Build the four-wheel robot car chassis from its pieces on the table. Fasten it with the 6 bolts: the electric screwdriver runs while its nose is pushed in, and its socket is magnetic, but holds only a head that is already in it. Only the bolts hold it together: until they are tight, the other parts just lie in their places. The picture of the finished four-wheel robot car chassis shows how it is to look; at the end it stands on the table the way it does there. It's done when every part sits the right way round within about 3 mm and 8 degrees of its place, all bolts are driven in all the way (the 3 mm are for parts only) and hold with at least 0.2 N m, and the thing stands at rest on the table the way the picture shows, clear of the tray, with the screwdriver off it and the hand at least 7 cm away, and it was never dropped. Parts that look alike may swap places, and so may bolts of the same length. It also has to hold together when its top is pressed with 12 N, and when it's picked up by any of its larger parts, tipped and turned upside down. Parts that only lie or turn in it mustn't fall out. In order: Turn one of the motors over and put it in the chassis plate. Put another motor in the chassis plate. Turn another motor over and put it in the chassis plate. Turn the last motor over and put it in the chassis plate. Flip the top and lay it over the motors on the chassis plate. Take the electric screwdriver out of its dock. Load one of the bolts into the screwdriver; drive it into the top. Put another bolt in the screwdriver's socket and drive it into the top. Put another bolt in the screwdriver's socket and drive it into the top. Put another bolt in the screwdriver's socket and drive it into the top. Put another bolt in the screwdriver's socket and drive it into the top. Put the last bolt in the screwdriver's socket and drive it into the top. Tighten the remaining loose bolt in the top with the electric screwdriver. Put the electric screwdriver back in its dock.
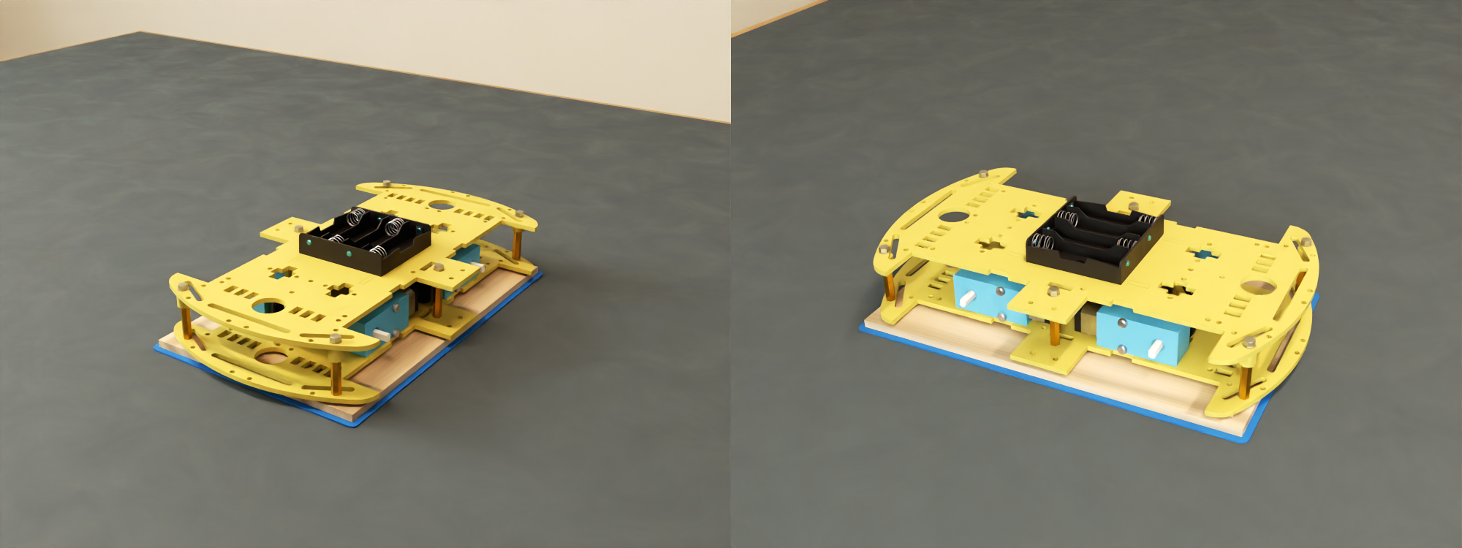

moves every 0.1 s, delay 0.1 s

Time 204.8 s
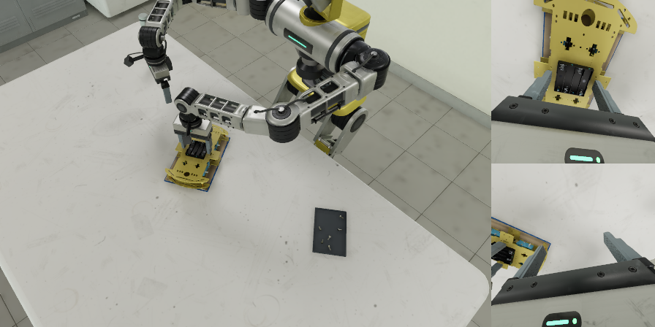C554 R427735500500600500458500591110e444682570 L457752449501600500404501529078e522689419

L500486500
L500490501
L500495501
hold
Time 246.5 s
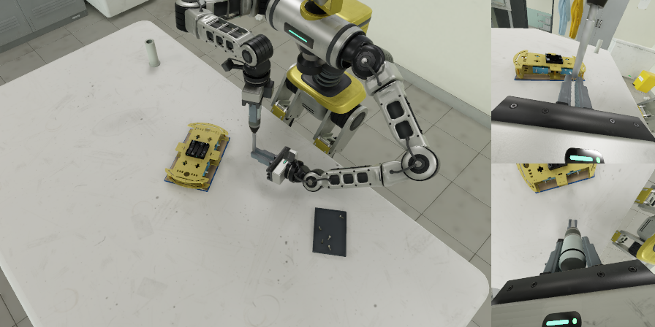C554 R505702438500600499529501596034e461658494 L504744438419510557557500582008e610703394

hold
R500500500500501500500
R500500500
R500499500
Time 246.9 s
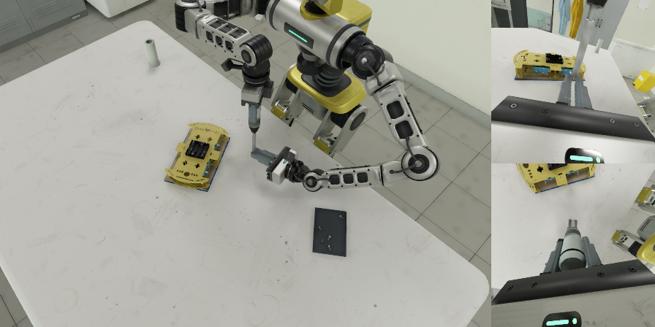C554 R505702438500600499530501596034e461659494 L504744438419510557557500582008e610703394

R500497500
R500493500
R501489500
R501489501
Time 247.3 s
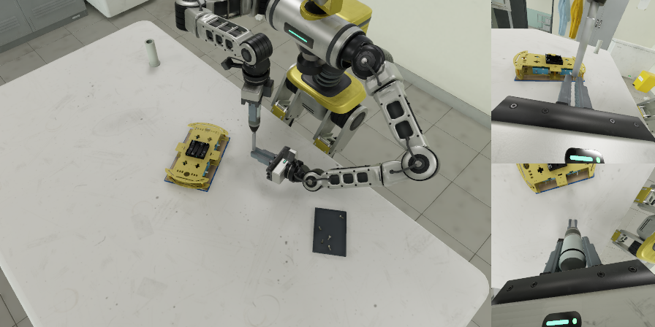C554 R505700438500600500530501595034e461658494 L503744438419510557558500582008e610703394

hold
hold
hold
hold
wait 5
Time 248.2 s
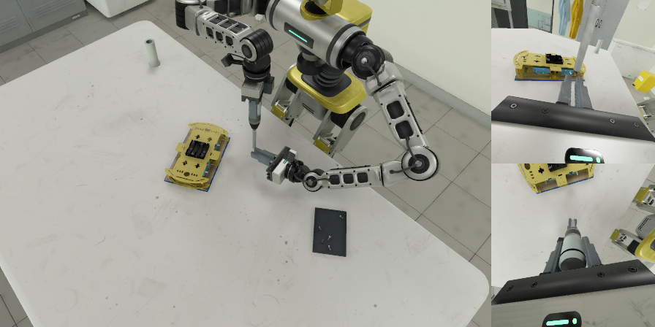C554 R505698438500600499530501596034e461657494 L504744438419510557557500582008e610703394

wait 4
R499499501 L501500500
R496500505 L505500499
R491501512 L510500495498501500500
R484503521 L516500487494505499500
R478505529 L522501480488510498500
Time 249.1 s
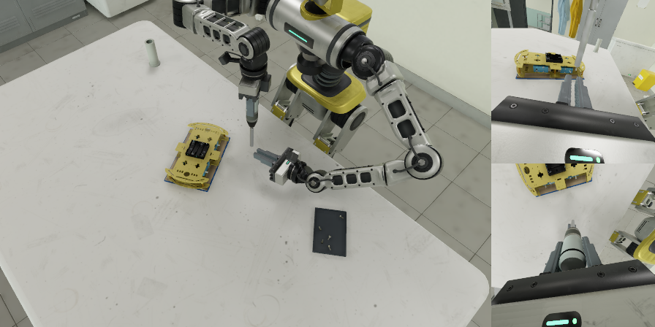C554 R502699442500600499530501596034e459657496 L507744437419511558559502581008e611701394

R472508535 L528504472481515497500
R469510538 L532506466475520495500
R469512539 L534508461470524494500
R471512538 L535509458467526493500
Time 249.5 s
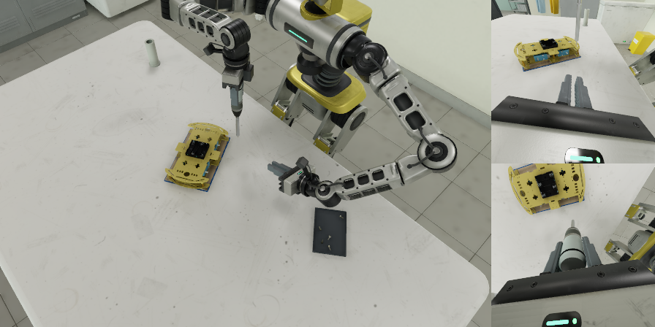C554 R490703457500600499530501596034e448661511 L519746424436535569577520561008e615690392

R475512534 L535511455466526493500
R481512527 L535512453466526493500
R487512518501500500500 L536512451466527493500
R493511510 L536510451465527493500
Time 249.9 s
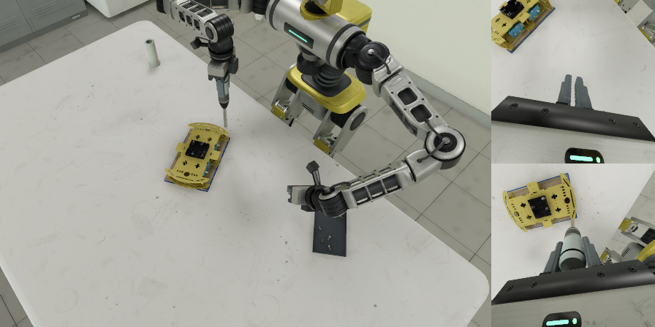C554 R481709471500600499530501596034e441666528 L533750404467573560594532514008e616684391

R497508504 L536508451465527493500
R499504500 L535506452467526493500
R500501499 L532505454469524494500
L526506459473521495500
